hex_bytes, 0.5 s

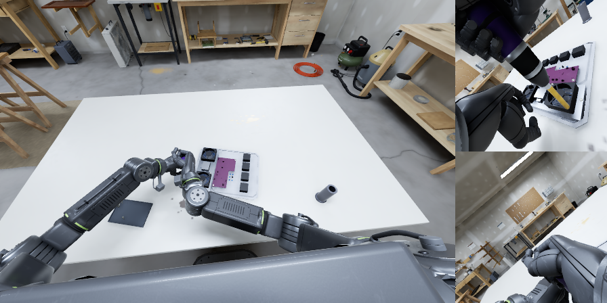R -196 473 333, -87 10 48, 49 -2 87, 0, tips 30 55 85, 17 33 56, 5 30 58, -7 24 57, -17 24 55. L -189 616 342, 13 98 12, -69 17 -70, 2, tips 14 -28 90, 15 -50 92, 6 -36 62, -8 -34 55, -18 -32 50. Base. Head -6 54. Camera 1454, 0 81 59, 100 0 0

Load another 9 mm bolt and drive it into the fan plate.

7F87FD807800800800FFF8008008007F780C7FF800800800800800800800800800800800800800800800F94800800800800800800800800800800800800800800800800800800800800
